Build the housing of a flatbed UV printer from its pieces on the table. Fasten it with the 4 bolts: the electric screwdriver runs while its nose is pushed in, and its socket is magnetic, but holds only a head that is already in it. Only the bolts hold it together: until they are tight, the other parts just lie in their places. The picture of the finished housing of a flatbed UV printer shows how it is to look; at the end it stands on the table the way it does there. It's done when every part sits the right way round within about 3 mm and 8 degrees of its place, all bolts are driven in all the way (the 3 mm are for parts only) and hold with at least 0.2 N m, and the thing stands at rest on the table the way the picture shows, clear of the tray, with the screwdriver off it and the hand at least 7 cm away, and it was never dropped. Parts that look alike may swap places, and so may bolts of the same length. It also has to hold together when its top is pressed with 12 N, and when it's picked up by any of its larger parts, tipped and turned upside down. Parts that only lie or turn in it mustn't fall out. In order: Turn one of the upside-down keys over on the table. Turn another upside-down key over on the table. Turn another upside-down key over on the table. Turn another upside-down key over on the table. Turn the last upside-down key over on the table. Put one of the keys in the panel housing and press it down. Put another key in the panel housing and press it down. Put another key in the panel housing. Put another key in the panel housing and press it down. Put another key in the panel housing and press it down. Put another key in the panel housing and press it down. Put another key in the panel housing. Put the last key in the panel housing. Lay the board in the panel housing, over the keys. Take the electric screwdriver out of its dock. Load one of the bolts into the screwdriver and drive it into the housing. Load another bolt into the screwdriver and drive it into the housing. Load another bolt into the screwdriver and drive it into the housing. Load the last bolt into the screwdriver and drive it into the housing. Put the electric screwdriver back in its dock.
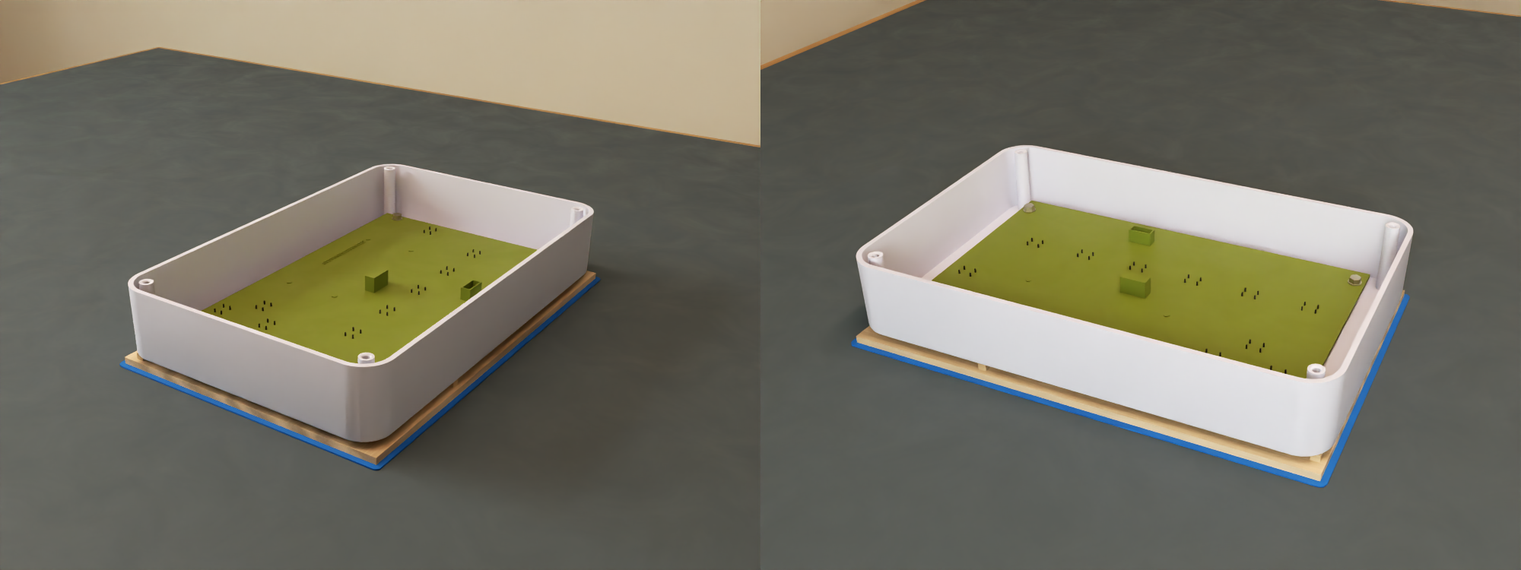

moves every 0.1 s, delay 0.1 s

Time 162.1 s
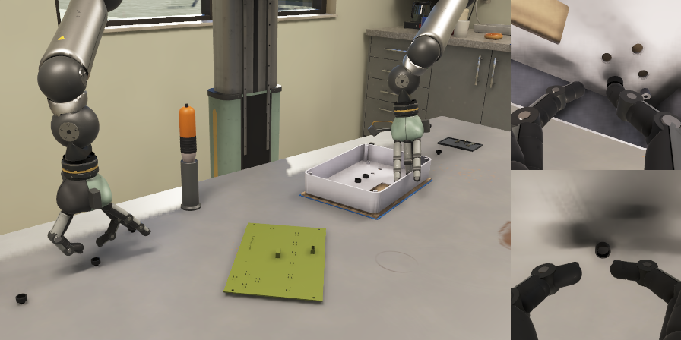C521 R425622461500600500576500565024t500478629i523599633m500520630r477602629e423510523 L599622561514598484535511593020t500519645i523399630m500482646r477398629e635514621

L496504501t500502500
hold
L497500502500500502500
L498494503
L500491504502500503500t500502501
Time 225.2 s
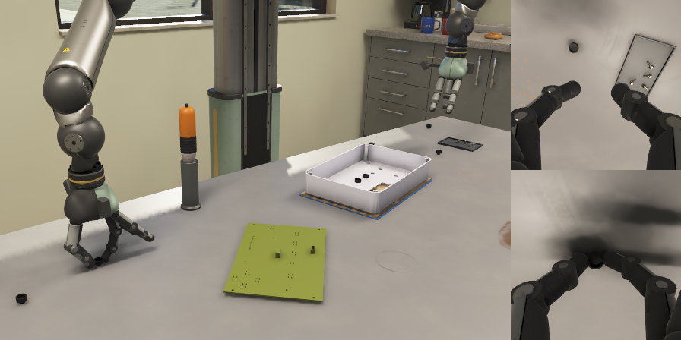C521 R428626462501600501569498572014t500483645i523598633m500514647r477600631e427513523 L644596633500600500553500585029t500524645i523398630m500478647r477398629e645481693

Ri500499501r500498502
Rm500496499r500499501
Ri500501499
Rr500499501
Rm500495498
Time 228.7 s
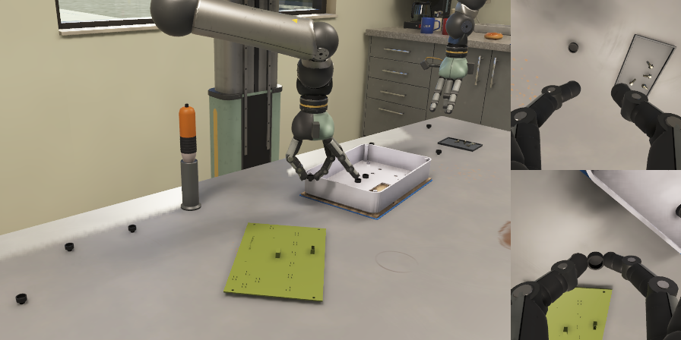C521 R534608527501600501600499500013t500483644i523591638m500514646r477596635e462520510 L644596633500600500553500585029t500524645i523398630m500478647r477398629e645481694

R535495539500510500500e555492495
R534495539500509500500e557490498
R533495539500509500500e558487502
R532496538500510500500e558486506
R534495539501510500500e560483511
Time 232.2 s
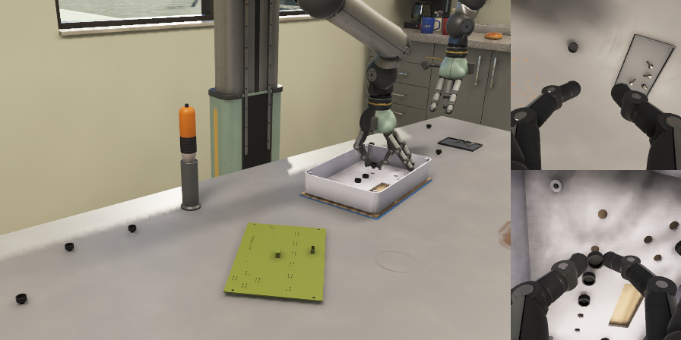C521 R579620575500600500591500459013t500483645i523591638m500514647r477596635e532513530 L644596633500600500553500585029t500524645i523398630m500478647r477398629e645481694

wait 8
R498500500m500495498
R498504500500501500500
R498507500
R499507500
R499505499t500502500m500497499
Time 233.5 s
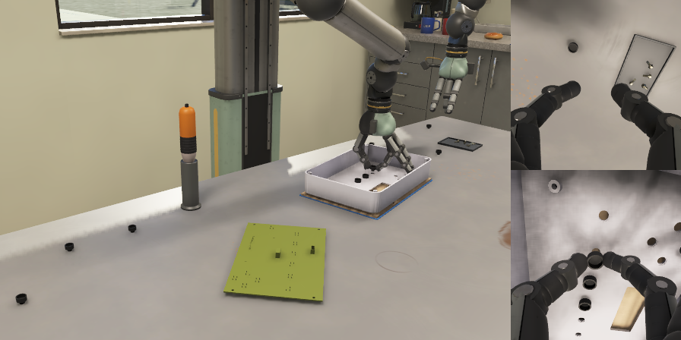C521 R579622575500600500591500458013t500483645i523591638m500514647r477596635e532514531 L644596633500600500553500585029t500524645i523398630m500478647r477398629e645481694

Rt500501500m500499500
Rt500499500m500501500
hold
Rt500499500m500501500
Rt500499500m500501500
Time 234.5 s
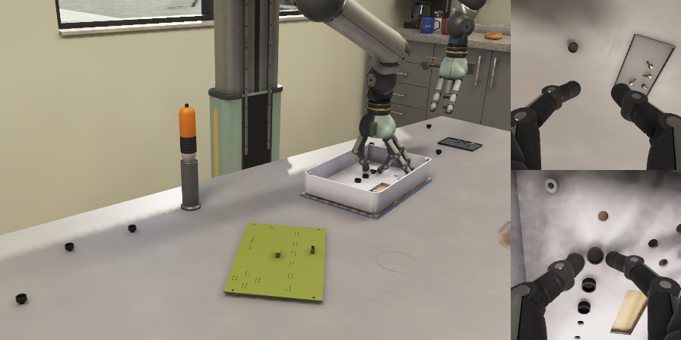C521 R579623575500600500591500458021t500480645i523594636m500518647r477596635e532514531 L645596633500600500553500585029t500524645i523398630m500478647r477398629e645481694

R499498500i500507494
R498495501i500505496
R498492501r500503498
R499490500
R499489499r500504497
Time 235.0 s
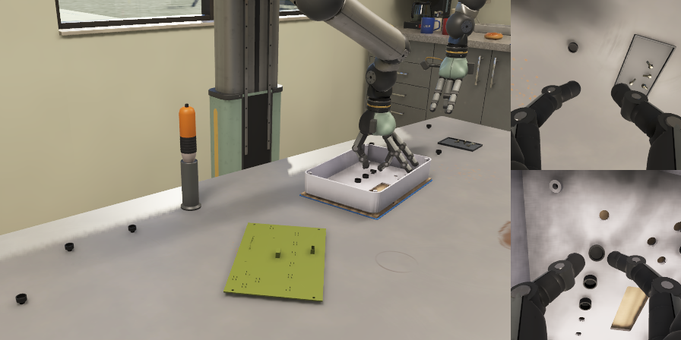C521 R578620575500600500591500458021t500480645i523602629m500519647r477598633e532513530 L644596633500600500553500585029t500524645i523398630m500478647r477398629e645481694

R499490499r500504496
R499494500
Rr500503497
Rr500502498
hold
hold
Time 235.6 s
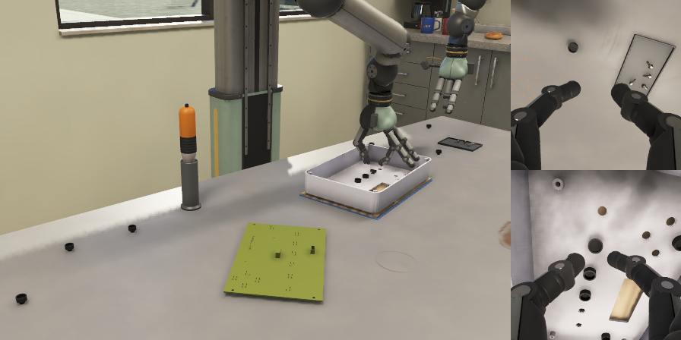C521 R579617575500600500591500458021t500480645i523603629m500519647r477597634e532512529 L644596633500600500553500585029t500524645i523398630m500478647r477398629e645481694

Ri500501499
Rr500502498
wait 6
Rr500504497
R497500500
R491502502r500504496
R485505505500500501500r500504496
R487507504r500504496
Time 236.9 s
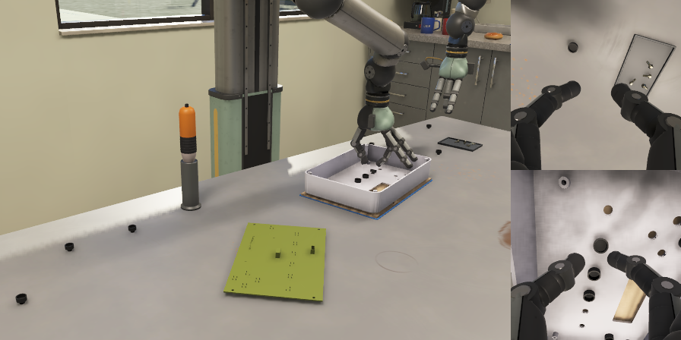C521 R575619576499600500591501458021t500480645i523603629m500519647r477598633e530513529 L645596633500600500553500585029t500524645i523398630m500478647r477398629e645481694

R492508502
R496507499
R498505499
R498504500r500502498
R499504501
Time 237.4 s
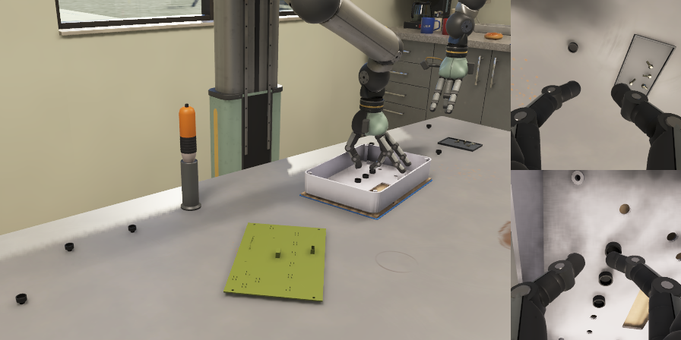C521 R574622576499600500591501459020t500480645i523603629m500518646r477598633e529515529 L645596633500600500553500585029t500524645i523398630m500478647r477398629e645481694

R500503502500500500500
R500503503r500506495
Rm500503502
R499501503m500504502r500506494
R500496502m500505503r500503497e505495500
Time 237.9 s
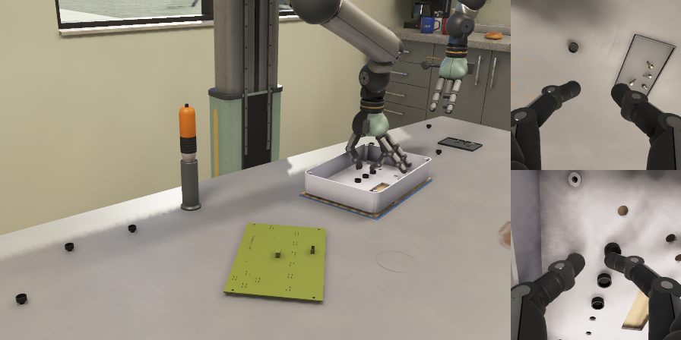C521 R574622576500600499591500458018t500480645i523603629m500516645r477601631e530515530 L644596633500600500553500585029t500524645i523398630m500478647r477398629e645481693

R503490500
R508488497m500502501r500503497
R510490495m500499499
R506495496
hold
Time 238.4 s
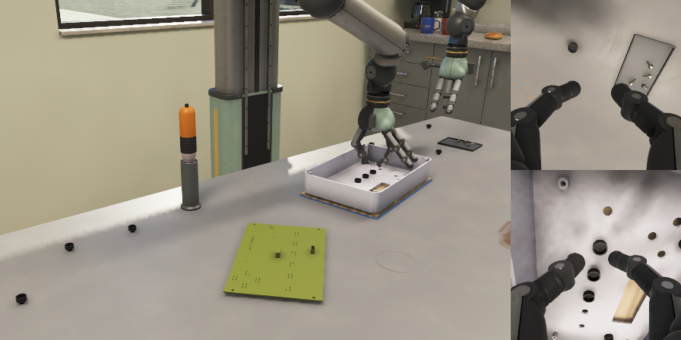C521 R578618575499600500591501458021t500480645i523603629m500519647r477600631e532512529 L645596633500600500553500585029t500524645i523398630m500478647r477398629e645481694

hold
hold
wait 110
R499494500t500499500 L498501499500498501500
R500483500 L497505497500493502500
R497472498t500498500m500501500 L496511495500488504500
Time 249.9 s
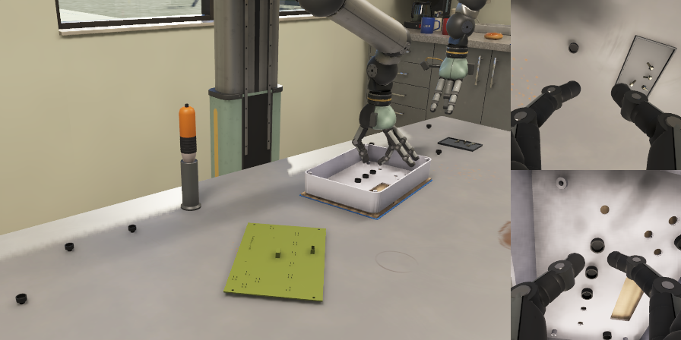C521 R578616575499600500591501459021t500480645i523603629m500519647r477600631e532512529 L644596632499600500551501586029t500524645i523398630m500478647r477398629e645481693

R490465493 L496516494500484505500
R480469485500500499500 L495520492500480506500
R469485475501501499500e472488469 L494521491500478507500
R460497469502501499500m500501500 L494521491501477508500
R458502468 L495521492502478508500
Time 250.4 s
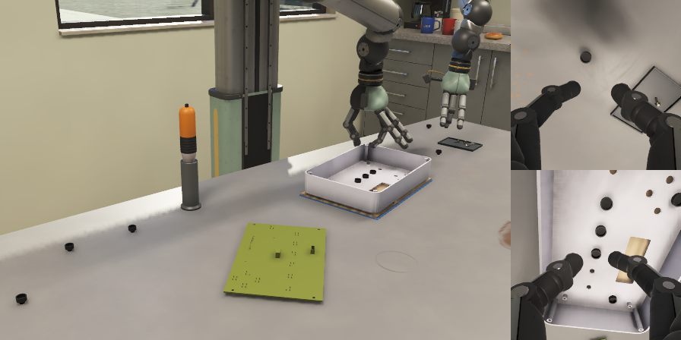C521 R568603567501600501591499458024t500478645i523603629m500520647r477600631e525504518 L642607628488599498518504598029t500524645i523398630m500478647r477398629e647486687

R458503469502500500500 L496520493502482506500
R458503469502501500500e452493475 L497520496501488504500
R458503469502501499500 L498518498500494502500
R459502469 L499516500
R458503469502501499500e447490485 L498511501
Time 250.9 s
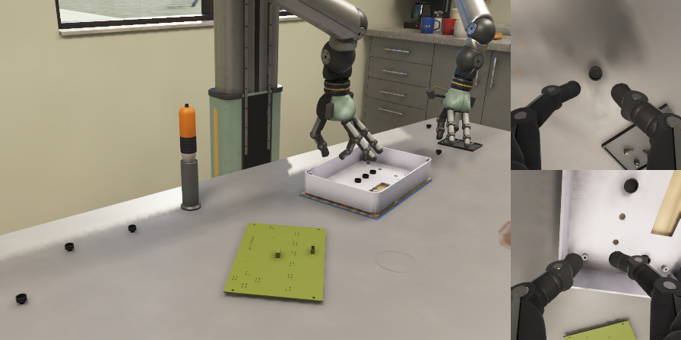C521 R544605548503600504590499457025t500478645i523603629m500520647r477600631e492501501 L641619625479598497493502600029t500524645i523398630m500478647r477398629e648494679

R458504468 L498504500500500500500
R459504468502501499500t500499500
R460503468
R459503467501501499500e449486501
R459504468502501499500
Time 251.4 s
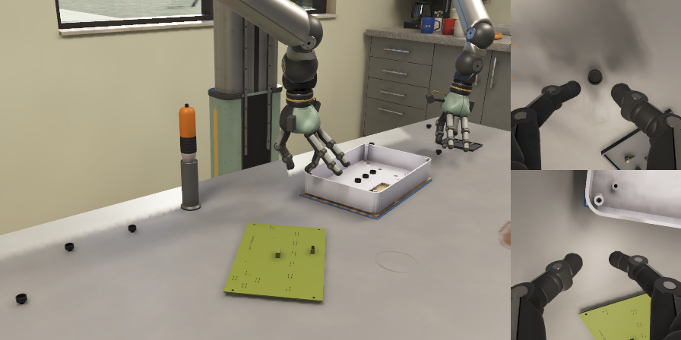C521 R524607533504600507590499456025t500478645i523603629m500520647r477600631e468496498 L640620625479598497493502600029t500524645i523398630m500478647r477398629e648495679

R459504468502501499500
R459504470
R459503471501501499500m500501500
R457503472502501498500e464487512
R455503473
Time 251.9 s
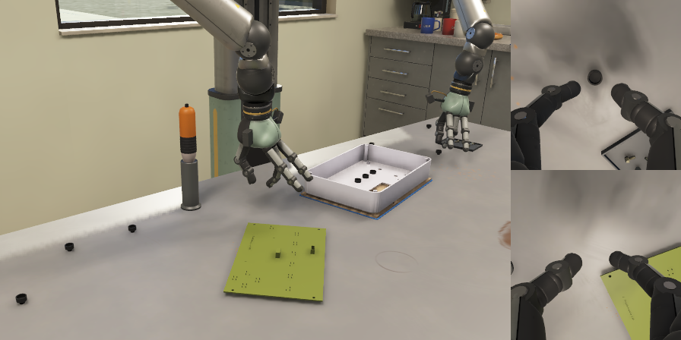C521 R501609516506599510589499454026t500477645i523603629m500521647r477600631e442489503 L640620625479598497493502600029t500524645i523398630m500478647r477398629e648495679

R454502475501500499500
R453502477502501499500t500499500m500501500
R453502480502501499500
R452502483501501499500
R452502486501501499500
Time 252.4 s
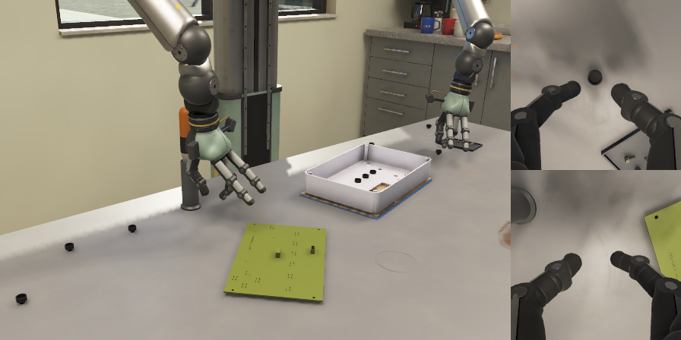C521 R476611503509599513588498453028t500477645i523603629m500522647r477600631e425483511 L640620625479598497493502600029t500524645i523398630m500478647r477398629e648495679

R450503488
R450503489502501499500
R450504490t500499500m500501500
R450504491501501500500
R454505493501501500500
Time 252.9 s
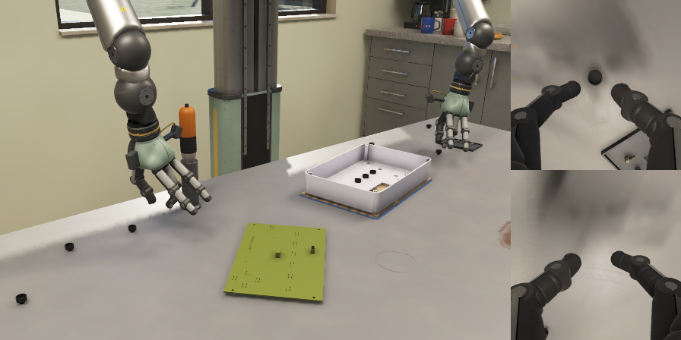C521 R449613496511598516588498452029t500476645i523603629m500522647r477600631e415480519 L640620625479598497493502600029t500524645i523398630m500478647r477398629e648495679

R463508494501500499500
R476512497
R490515499500500500500
R498512500
R500505501
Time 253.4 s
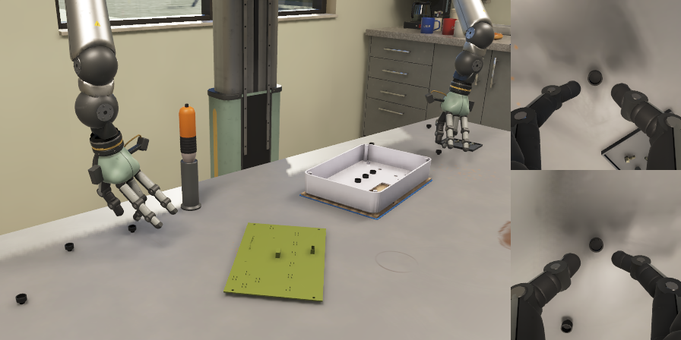C521 R435620494512598518587498451030t500476645i523603629m500523647r477600631e416483519 L640620625479598497493502600029t500524645i523398630m500478647r477398629e648495678

hold
hold
hold
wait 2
R500500501
hold
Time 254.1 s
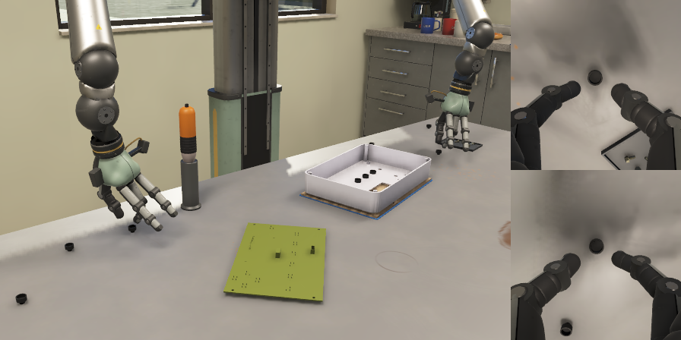C521 R435620494512598517587498451030t500476645i523603629m500523647r477600631e416483519 L640620625479598497493502600029t500524645i523398630m500478647r477398629e648495678

hold
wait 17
L500500501
L498504501
L495510500t500498500m500501500
L495512500
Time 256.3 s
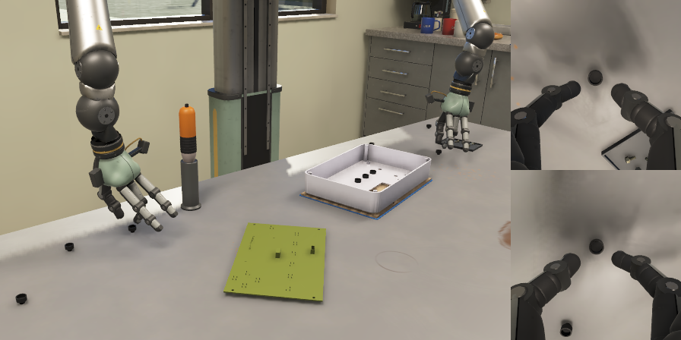C521 R435620494512598517587498451030t500476645i523603629m500523647r477600631e416483518 L640621625479598497493502600029t500524645i523398630m500478647r477398629e648496678

L498510500i500499499m500502500
L499508501
L499506501t500499500
L500504501i500498498
hold
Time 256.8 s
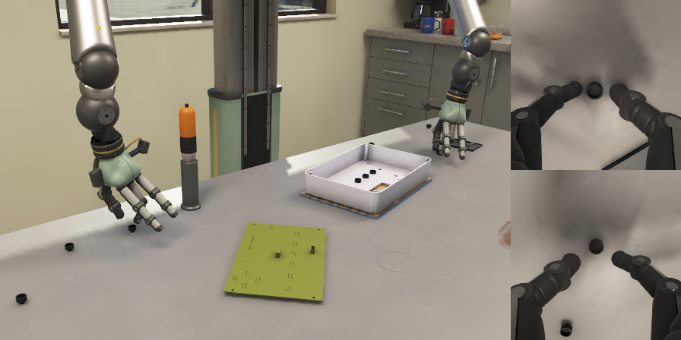C521 R435620494512598517587498451030t500476645i523603629m500523647r477600631e416483518 L639626625479598497493501600025t500522645i523399630m500479647r477398629e647499676

hold
Lt500497500i500499499m500504500
Lt500495500m500506500
Lt500495500
Lt500494500i500498498m500506500
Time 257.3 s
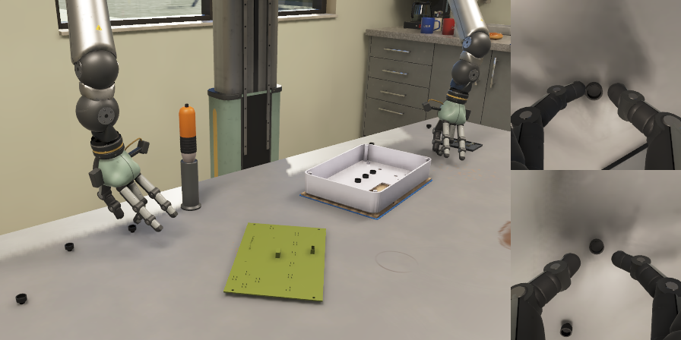C521 R435620494512598517587498451030t500476645i523603629m500523647r477600631e416483518 L639626625479598498493501600018t500520645i523400631m500484647r477398629e647499676

Lt500494500m500506500
Lt500494500m500506500
Lt500497499m500504498
Lt500496498i500500499m500506497r500504504
Li500502501r500506505
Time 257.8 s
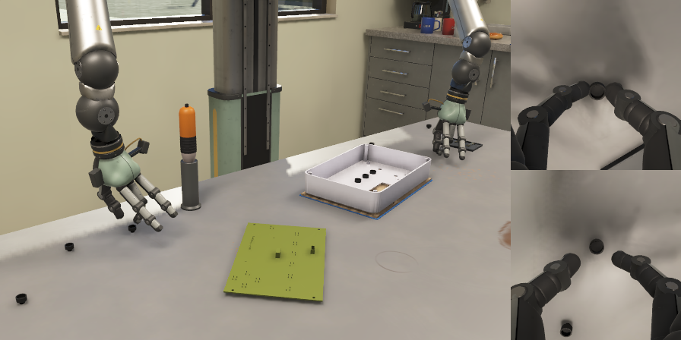C521 R435620494512598517587498451030t500476645i523603629m500523647r477600631e416483518 L639626625479598498493501600013t500518646i523400632m500487647r477398629e647499676

Lt500493498i500502502m500507498r500506505
hold
Li500499499r500504503
Lr500504503
hold
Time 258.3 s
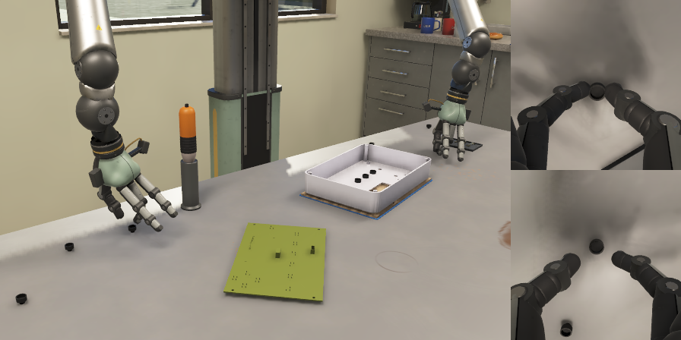C521 R435620494512598517587498451030t500476645i523603629m500523647r477600631e416483518 L639626625479598498493501600012t500517645i523405636m500487647r477405635e647499676

L500495500r500503502
L500485500
L495477494499498500500m500508497
L486475482499495499500r500501501e503490500
R499499501 L477477471499492499500
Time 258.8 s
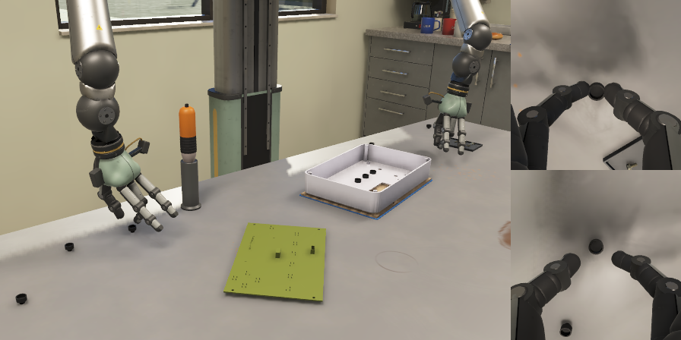C521 R435620494512598517587498451030t500476645i523603629m500523647r477600631e416483518 L636618621480598495489502599012t500517645i523407637m500487648r477408638e648495678

L472483464499490500500
L470487460498489500500r500499499
L469489458498489500500
L468489458498490500500e502510471
L468489459498490500500r500501500
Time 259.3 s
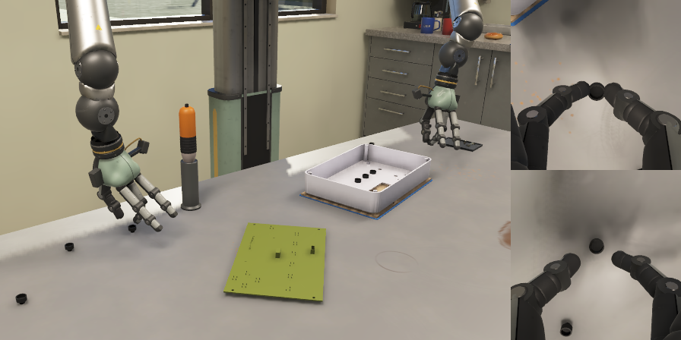C521 R435620494512598517587498451030t500476645i523603629m500523647r477600631e416483518 L620611599482598489470505595012t500517645i523407637m500487648r477408637e649499668

L469489460498489499500t500495499
L469489460499489499500
L471490462498490500500
L474493465498490500500t500495498e495511466
L479501473499491500500
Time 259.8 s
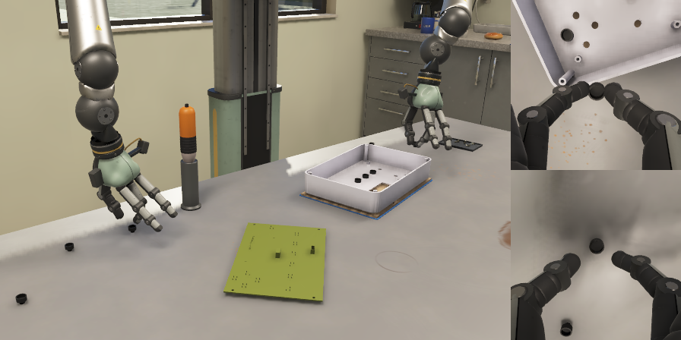C521 R434620494512598517587498451030t500476645i523603629m500523647r477600631e416483519 L603606578486597483451508587012t500517646i523407637m500487648r477409638e647506650

L487511483499495500500
L494519493
L498523499
L500522501
L500520501
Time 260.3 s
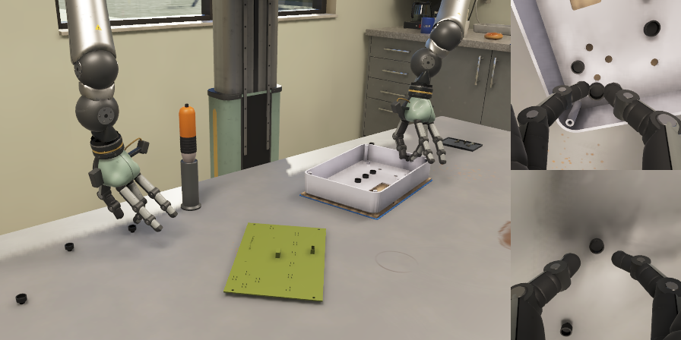C521 R434620494512598517587498451030t500476645i523603629m500523647r477600631e416483519 L600614572486597482448508585012t500517645i523407637m500487648r477409638e644511644

L500514502
L500506502
hold
hold
hold
L500500501
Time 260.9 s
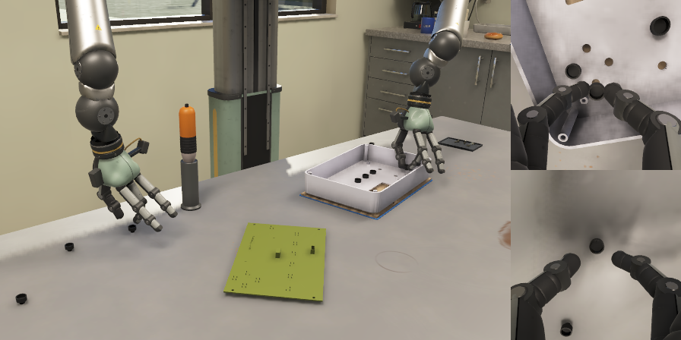C521 R434620494512598517587498451030t500476645i523603629m500523647r477600631e416483519 L600619572487597482448509585012t500517645i523407637m500487648r477409638e642514644

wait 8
L500500501
L500504500
L501508500e498501494
L501508501
L501505501t500497499i500498498m500506498
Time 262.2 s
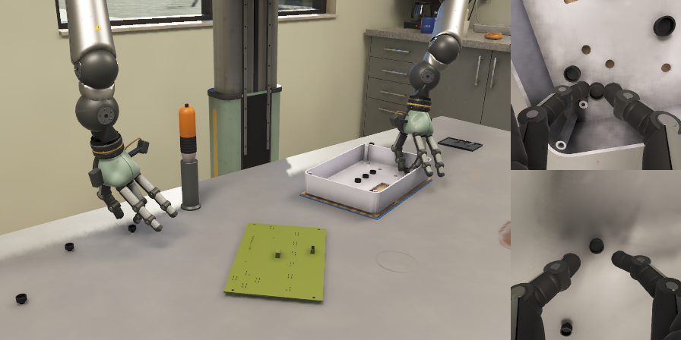C521 R434620494512598517587498451030t500476645i523603629m500523647r477600631e416483519 L600622572487597482448509585012t500517645i523407637m500487648r477409638e642515643

Lt500499500i500499500m500501500
L500500501t500501500m500499500
Li500499499
Lt500502500m500500499
Lm500499500
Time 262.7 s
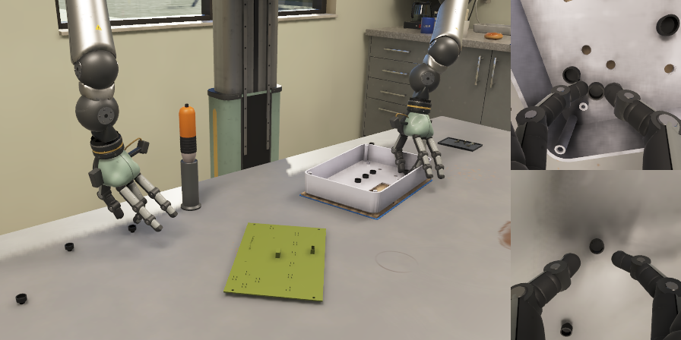C521 R434620494512598517587498451030t500476645i523603629m500523647r477600631e416483519 L600623572486597482448509585015t500517645i523407637m500485648r477409638e642515643

Lt500505500m500496500
Lt500506500i500496497m500494500r500495497
Lt500506500i500493495m500494499r500492495
Li500492494r500491494
Li500494495r500494495
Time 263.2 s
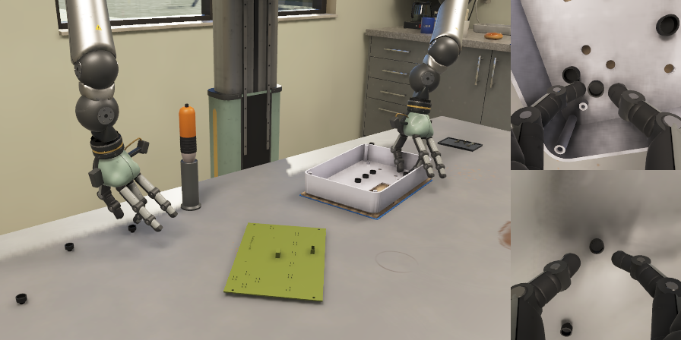C521 R434620494512598517587498451030t500476645i523603629m500523647r477600631e416483519 L600623572486597482448509585022t500522645i523403634m500482646r477403634e642515643

L500498501m500496500r500496497
L500495501i500498498m500497500r500497497
L501491501t500499500
L501489501t500497500i500498498m500501501
L500489501i500497497m500503501
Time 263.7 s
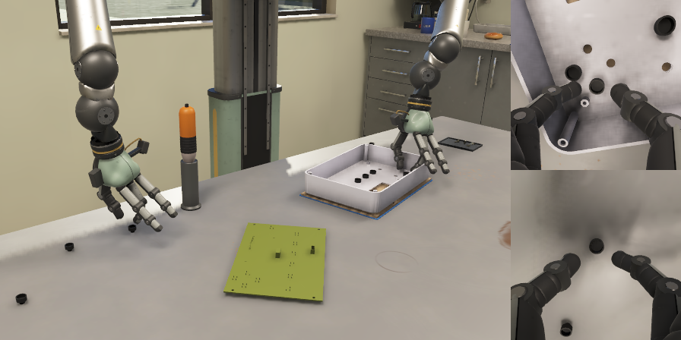C521 R434620494512598517587498451030t500476645i523603629m500523647r477600631e416483519 L600620572487597482448509585026t500523645i523400631m500479646r477398629e642514644

L500491501
Lm500502500
Lt500499500
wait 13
L500499501
hold
hold
hold
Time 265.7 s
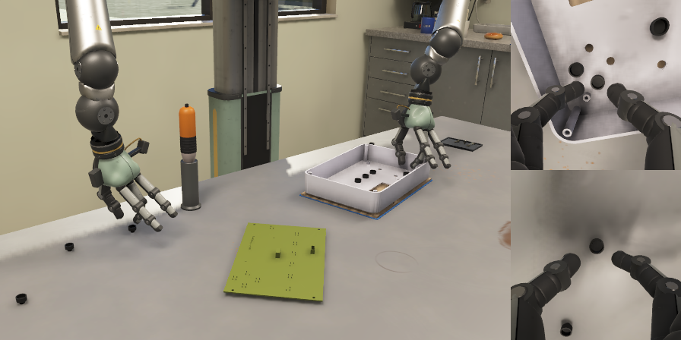C521 R434620494512598517587498451030t500476645i523603629m500523647r477600631e416483519 L600617572487597482448509585021t500520645i523399631m500481647r477397629e643513644

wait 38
R501500502
R502505503
R502510505t500501500m500499500r500502498
R502511504m500498500
R502509502t500503500m500497500
R500507502t500504499i500498501m500495499r500502498
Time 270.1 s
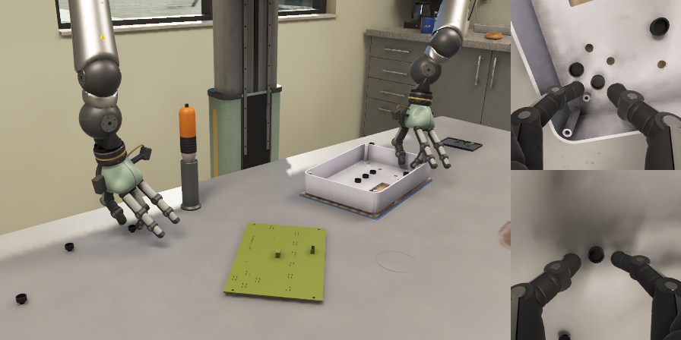C521 R435625495512598517587498451027t500477645i523603629m500521647r477600632e419486517 L600617572487597482448509585021t500520645i523399631m500481647r477397629e643513644

R500505501t500505498i500494505m500494498r500500499
Rt500501500i500501500m500499500r500503498
R500499502t500499500m500502500r500503498
Rt500500501m500500501r500505495
Rt500504500m500496500
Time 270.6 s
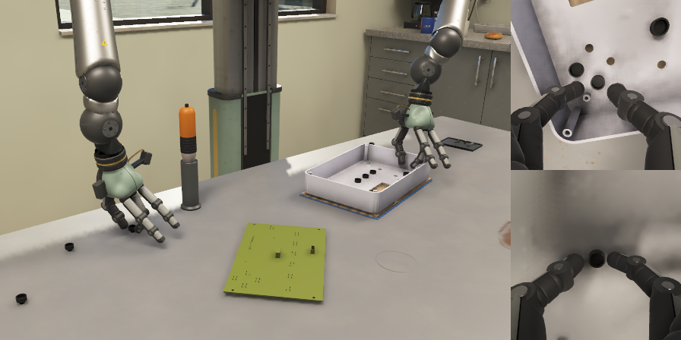C521 R435626495512598517587498451022t500479645i523602629m500519646r477600632e419487516 L600617572487597482448509585021t500520645i523399631m500481647r477397629e643513644

hold
Rt500505500m500495500
Rt500504500m500496500
Rt500501500m500499500
Rt500502499i500497503m500495498r500499502
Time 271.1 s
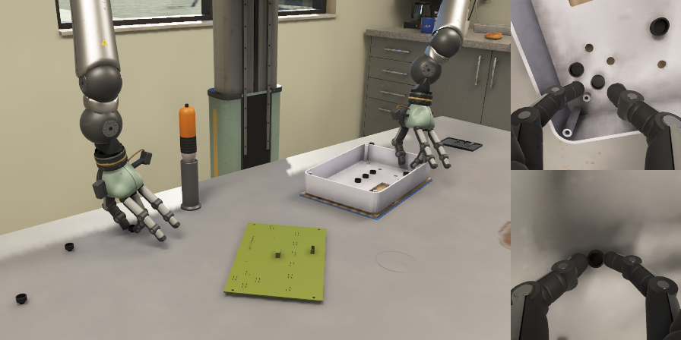C521 R435626495512598517587498451014t500483645i523603629m500515647r477602629e419487516 L600617572487597482448509585021t500520645i523399631m500481647r477397629e643513644

Ri500494505r500497503
Rt500504499m500494498r500495504
Rr500494505
Ri500495503r500494505
Ri500495504r500495504
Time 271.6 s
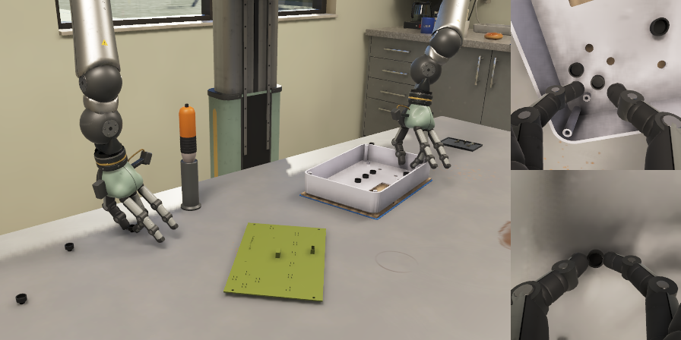C521 R435626495512598517587498451013t500484645i523596635m500514646r477597634e419487516 L600617572487597482448509585021t500520645i523399631m500481647r477397629e643513644

Ri500495503r500495504
Rt500503499
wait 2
Rr500501499
hold
Rr500501499
Rr500499501
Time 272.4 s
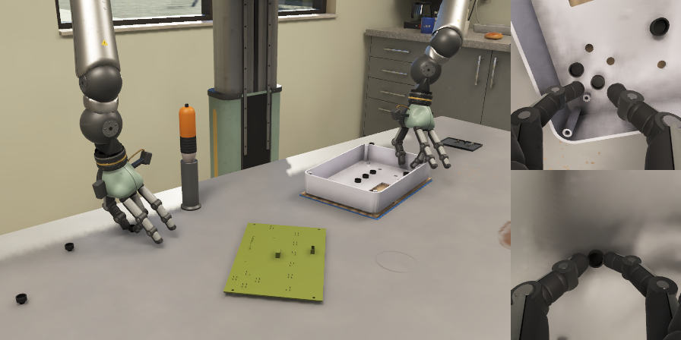C521 R435626495512598517587498451013t500484645i523591638m500514646r477592637e419487516 L600617572487597482448509585021t500520645i523399631m500481647r477397629e643513644

Rr500498501
R500495501 L500496501t500501500
R500485501r500499500 L500486501
R500474501 L502475503500501499500m500499500
R501464501 L505466510500503498500t500501500
R506459503 L512465519500507498500t500501500m500498500
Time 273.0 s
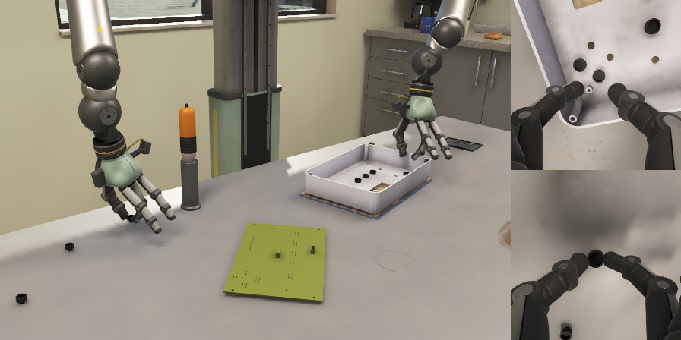C521 R435616495512598517587498451013t500484645i523591638m500514646r477591638e413480521 L601608573488598482450510586023t500521645i523399631m500481647r477397629e646508646

R515461505500501500500 L522477531501515496500t500501500e512476522
R528469507 L529488540502521494500t500501500
R540483510500501500500 L530493542502522495500
R548494511500502499500 L530495543502522495500t500501500m500499500
R551498512 L530495542502522495500
